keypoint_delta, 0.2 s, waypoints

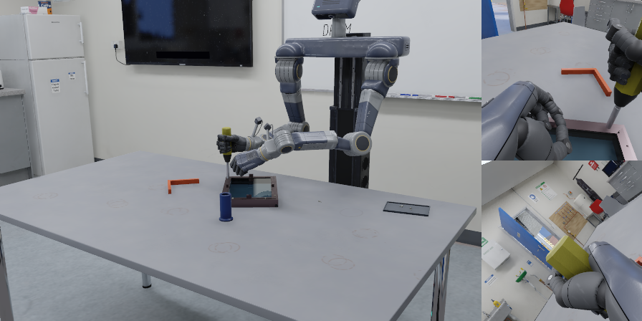R -86 408 1910, -35 -4 -94, -92 -16 35, 0, tips 37 65 102, 20 35 71, 5 34 71, -9 29 68, -21 29 65. L -17 513 1877, -28 74 61, 94 9 32, 0, tips 18 -40 106, 20 -50 107, 6 -44 68, -10 -41 61, -21 -40 55. Base. Camera 602, -1 24 97, 100 2 0

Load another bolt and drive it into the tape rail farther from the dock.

R500504499500497501500497501t497509494i501510482m500512486r499514485l498512480 L500500500t500498498i500501499m500500499r500500500l500500500
